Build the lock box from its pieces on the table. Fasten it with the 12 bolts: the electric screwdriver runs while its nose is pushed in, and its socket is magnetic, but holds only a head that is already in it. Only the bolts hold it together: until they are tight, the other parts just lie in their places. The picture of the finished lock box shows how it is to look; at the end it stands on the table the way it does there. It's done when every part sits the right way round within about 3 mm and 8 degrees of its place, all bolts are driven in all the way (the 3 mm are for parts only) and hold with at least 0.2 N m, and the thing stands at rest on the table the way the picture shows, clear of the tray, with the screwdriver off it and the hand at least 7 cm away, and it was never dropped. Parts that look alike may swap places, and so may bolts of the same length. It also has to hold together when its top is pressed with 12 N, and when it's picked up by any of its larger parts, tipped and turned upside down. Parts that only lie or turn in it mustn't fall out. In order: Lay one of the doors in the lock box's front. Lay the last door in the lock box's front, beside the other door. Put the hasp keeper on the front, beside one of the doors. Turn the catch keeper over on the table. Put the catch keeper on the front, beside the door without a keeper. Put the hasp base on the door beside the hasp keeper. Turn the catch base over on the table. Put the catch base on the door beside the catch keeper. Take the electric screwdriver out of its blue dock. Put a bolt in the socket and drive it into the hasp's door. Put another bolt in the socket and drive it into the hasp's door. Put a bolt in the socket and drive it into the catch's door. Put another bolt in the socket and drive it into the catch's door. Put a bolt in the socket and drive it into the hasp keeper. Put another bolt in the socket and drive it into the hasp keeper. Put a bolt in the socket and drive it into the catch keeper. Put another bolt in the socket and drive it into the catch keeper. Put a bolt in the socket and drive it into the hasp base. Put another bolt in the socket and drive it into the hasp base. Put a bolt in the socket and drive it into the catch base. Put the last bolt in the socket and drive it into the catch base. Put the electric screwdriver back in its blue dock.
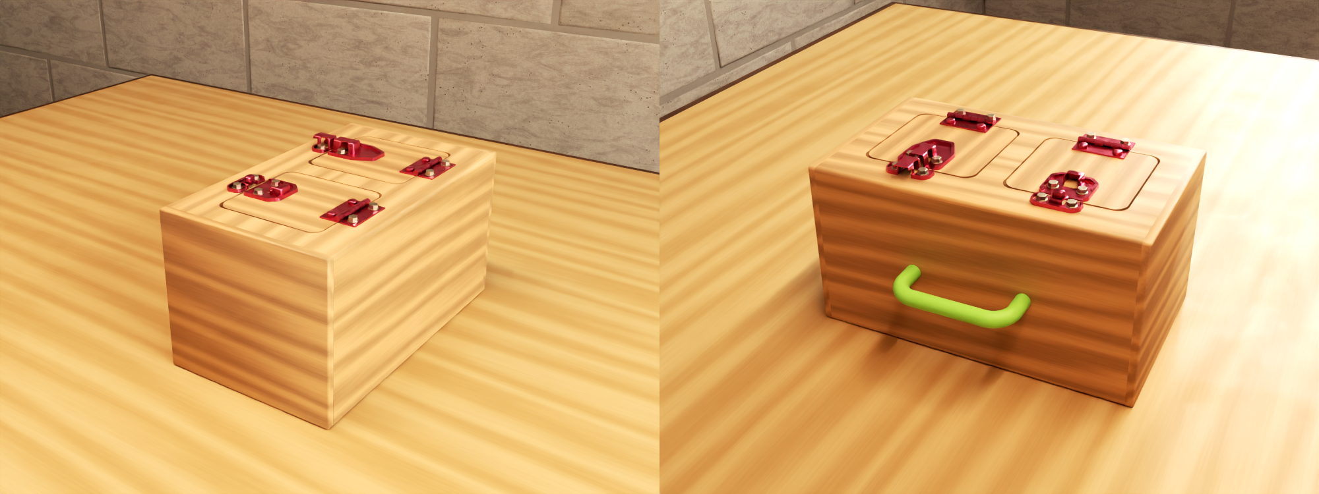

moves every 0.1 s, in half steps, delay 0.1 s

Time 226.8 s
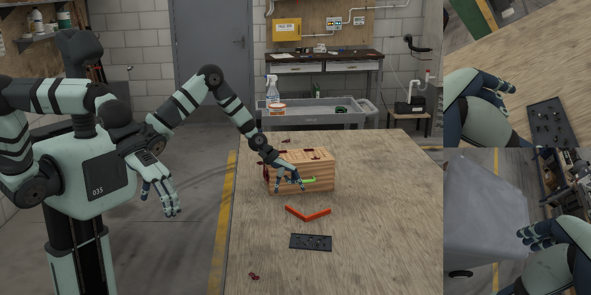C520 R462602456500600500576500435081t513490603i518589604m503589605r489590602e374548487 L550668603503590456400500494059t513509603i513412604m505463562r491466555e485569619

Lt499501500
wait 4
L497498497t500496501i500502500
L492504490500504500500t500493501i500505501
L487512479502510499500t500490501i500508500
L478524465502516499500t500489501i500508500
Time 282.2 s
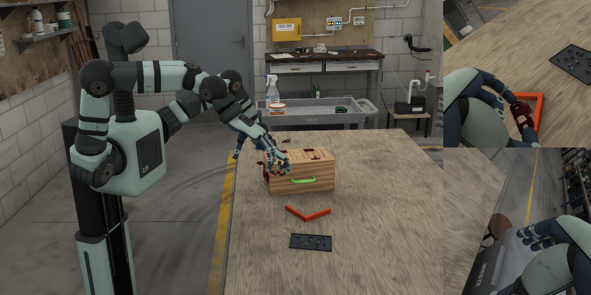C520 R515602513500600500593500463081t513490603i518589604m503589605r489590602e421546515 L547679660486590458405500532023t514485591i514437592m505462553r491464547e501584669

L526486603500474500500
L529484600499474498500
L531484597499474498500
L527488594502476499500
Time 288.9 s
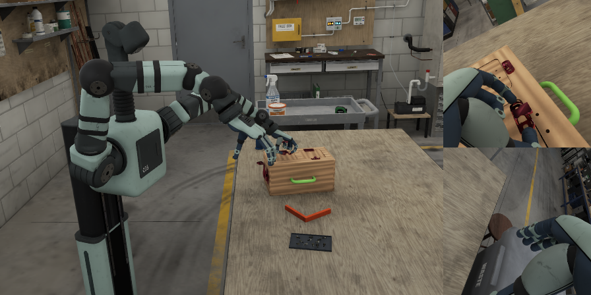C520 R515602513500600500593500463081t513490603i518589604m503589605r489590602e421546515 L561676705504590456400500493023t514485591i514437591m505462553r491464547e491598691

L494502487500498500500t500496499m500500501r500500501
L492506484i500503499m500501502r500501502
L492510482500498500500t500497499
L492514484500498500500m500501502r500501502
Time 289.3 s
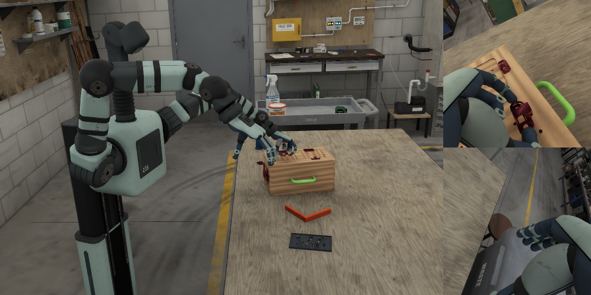C520 R514602513500600500593500463081t513490603i518589604m503589605r489590602e421546515 L561677702504590456400500492022t514485591i514437592m505462554r491464548e492596689

L494516487m500500502
L496516495i500502499
L497512499m500500502r500500501
L497508499t500498499
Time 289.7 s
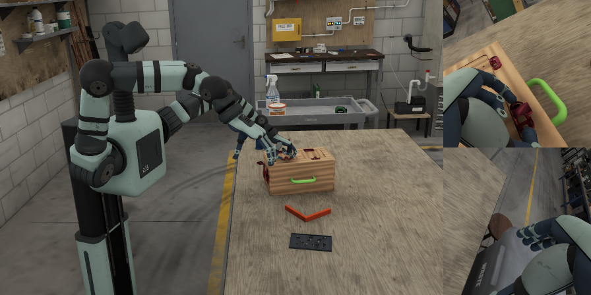C520 R515602513500600500593500463081t513490603i518589604m503589605r489590602e421546515 L560681700504590456400500491022t514485591i513437591m505463556r491465550e493597688

L497504497r500500501
hold
L496500499
hold
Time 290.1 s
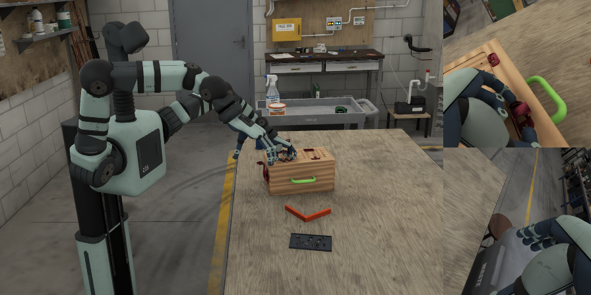C520 R514602513500600500593500463081t513490603i518589604m503589605r489590602e421546515 L560682700504590456400500491022t514484590i513437591m505463557r491465551e493598688

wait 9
Lt499498500
hold
hold
hold
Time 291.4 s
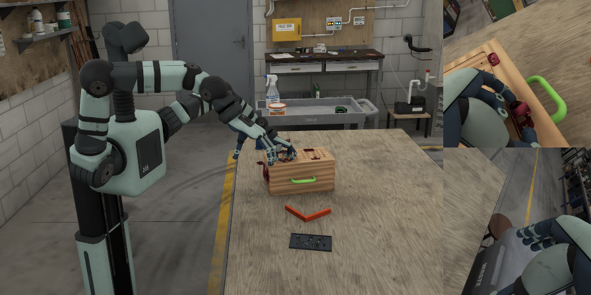C520 R514602513500600500593500463081t513490603i518589604m503589605r489590602e421546515 L560682700504590456400500491022t513484590i514437591m505463557r491465551e493598689

Lt500498500
L501498497500502500500
L501496497
hold
hold
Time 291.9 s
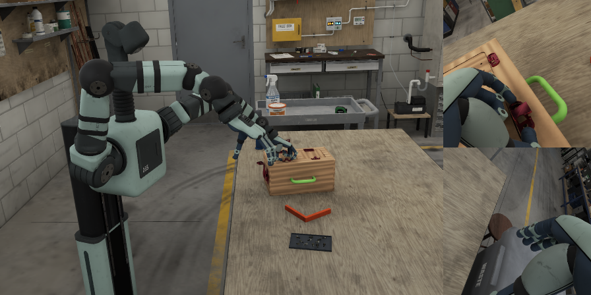C520 R515602513500600500593500463081t513490603i518589604m503589605r489590602e421546515 L560682700504590456400500492021t513484591i514437591m505463557r491465551e493599689

hold
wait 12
L497498499
L497498499500502500500
L498498501500506500500
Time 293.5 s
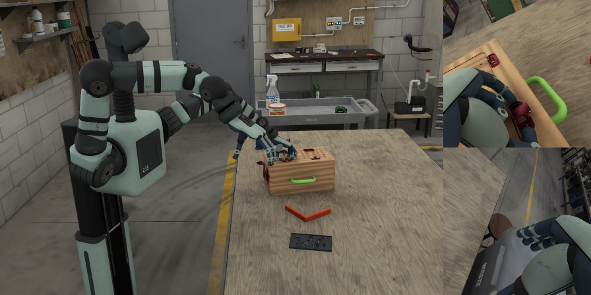C520 R514602513500600500593500463081t513490603i518589604m503589605r489590602e421546515 L560682700503590456400500493021t513484591i514437591m505463557r491465551e493599689

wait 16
Lt500499500i500501500
Lt500499500i500501500
Lt500501500i500499500
hold
Lt500502500i500498500
Lt500502500i500498500
Lt499505500i500496500
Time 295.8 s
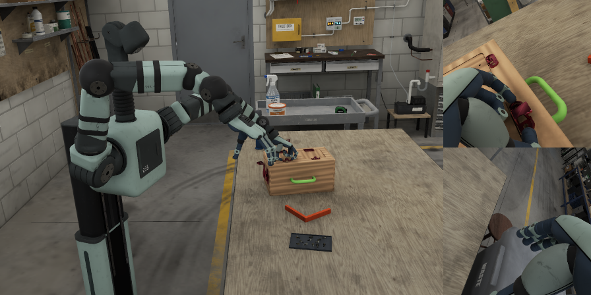C520 R515602513500600500593500463081t513490603i518589604m503589605r489590602e421546515 L561682700502590456400500495024t513486591i514435591m505463557r491465551e492600689

Lt498504500m500500501r500500501
Lt498504500
hold
Lt500502500i499500500
Lt501501500
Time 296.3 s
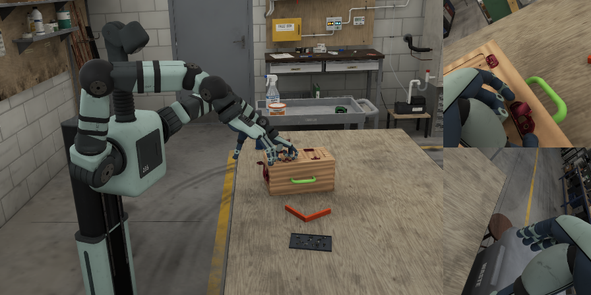C520 R514602513500600500593500463081t513490603i518589604m503589605r489590602e421546515 L561682700502590456400500495030t512490591i513432591m505463558r491465552e492600689

Lt501500500
Lm500500501r500501501
Lt500499500
L497496497m500500502r500501501
L497490499i500499500r500500501
L499482503r500500501
L497474509t500501500m500500502r500500502
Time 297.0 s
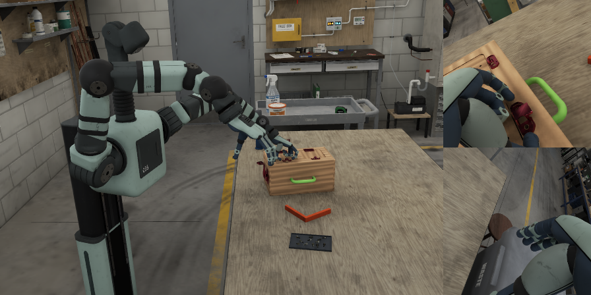C520 R515602513500600500593500463081t513490603i518589604m503589605r489590602e421546515 L561681701502590456400500495029t513489591i513432591m505463560r491466553e492599689

L496468514
L495468516
L496474512r500500501
L496482508
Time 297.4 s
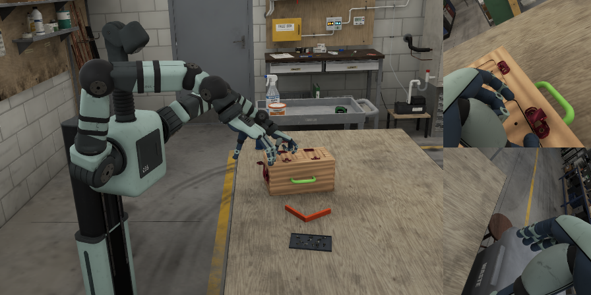C520 R514602513500600500593500463081t513490603i518589604m503589605r489590602e421546515 L560675704502590456400500495030t513490591i513432591m505463562r491466555e491597690

hold
hold
L497498499
hold
hold
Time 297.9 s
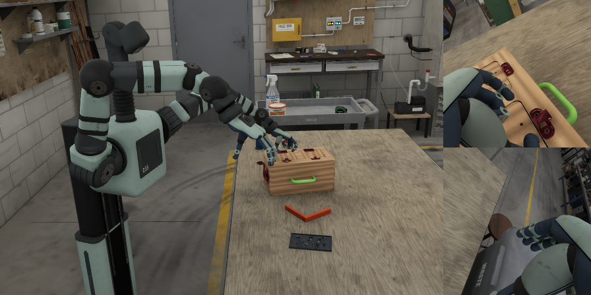C520 R514602513500600500593500463081t513490603i518589604m503589605r489590602e421546515 L560674704502590456400500495030t513490591i513432591m505463562r491466555e490597691

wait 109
L497494499
L497490499
L495484497
L495478497
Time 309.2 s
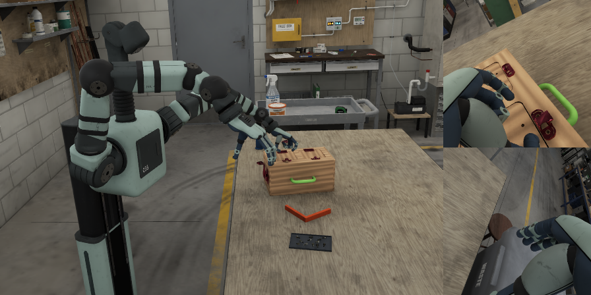C520 R515602513500600500593500463081t513490603i518589604m503589605r489590602e421546515 L561673705502590456400500495030t513490591i513432591m505463562r491466555e490597691

L497476497
L497478497
L497484499
L497490499
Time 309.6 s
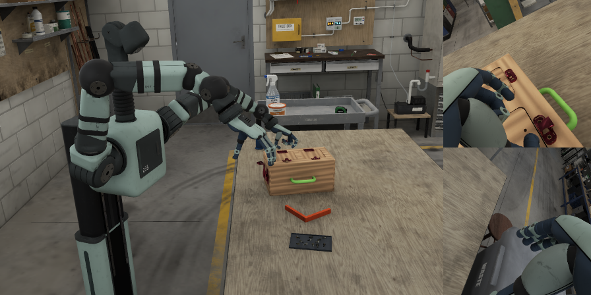C520 R514602513500600500593500463081t513490603i518589604m503589605r489590602e421546515 L561669704502590456400500495030t513490591i513432591m505463562r491466555e490593690

hold
hold
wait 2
B500501500
B497508500
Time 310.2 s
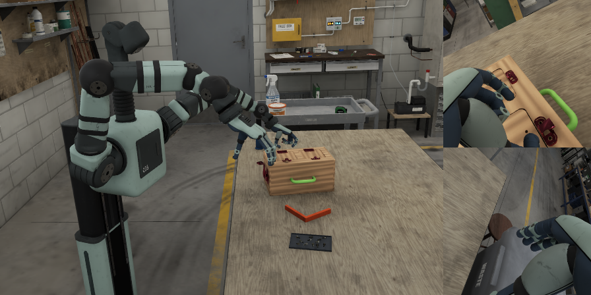C520 R515602513500600500593500463081t513490603i518589604m503589605r489590602e421546515 L561668704502590456400500495030t513490591i513432591m505463562r491466555e490593690

B493520500
B489532499
B486542499
B484548500
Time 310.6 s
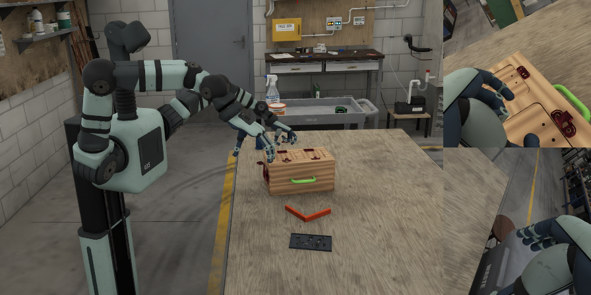C520 R515602525500600500593500462081t513490603i518589604m503589605r489590602e421546528 L561668716502590456400500495030t513490591i513432591m505463562r491466555e491593703

B483550500
B484547499
B486541499
B489531499
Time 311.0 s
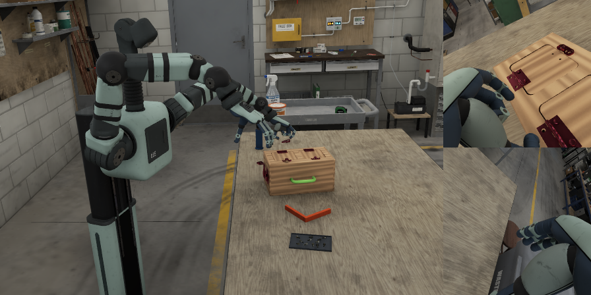C520 R516602546500600499593500462081t513490603i518589604m503589605r489590602e423546545 L563669737502590456400500495030t513490591i513432591m505463562r491466555e492593719

B493519500
hold
hold
hold
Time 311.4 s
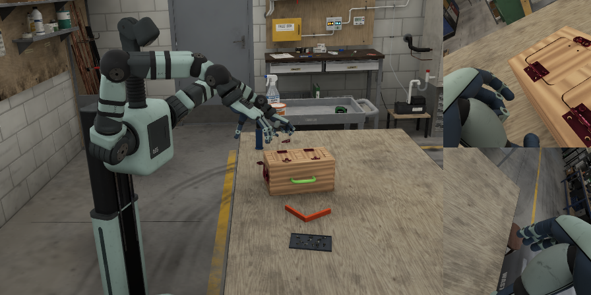C520 R516602553500600500593500462081t513490603i518589604m503589605r489590602e423546554 L563669744502590456400500495030t513490591i513432591m505463562r491466555e493592728

hold
hold
hold
hold
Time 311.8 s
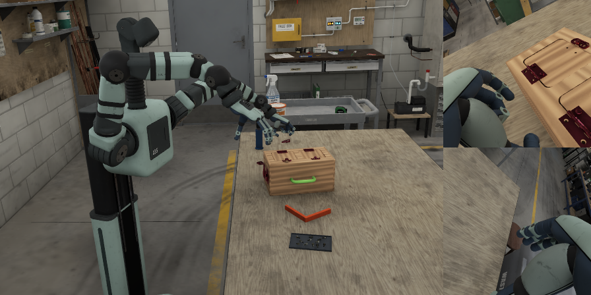C520 R516602552500600500593500462081t513490603i518589604m503589605r489590602e423546554 L563669743502590456400500495030t513490591i513432591m505463562r491466555e492593728

hold
hold
hold
hold
